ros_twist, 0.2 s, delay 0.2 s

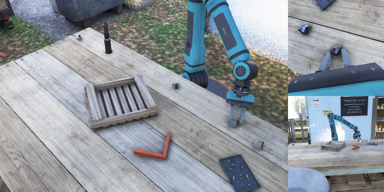R 323 394 23, 43 25 -87, 51 -86 0, 34. Base. Camera 1161 638 889, -52 -52 -68, -70 72 -1

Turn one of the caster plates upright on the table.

twist: {linear: {x: 0.000, y: 0.000, z: -0.003}, angular: {x: 0.00, y: 0.00, z: 0.00}}
gripper: {position: 0.034}
cmd_vel: {linear: {x: 0.000, y: 0.000}, angular: {z: 0.00}}
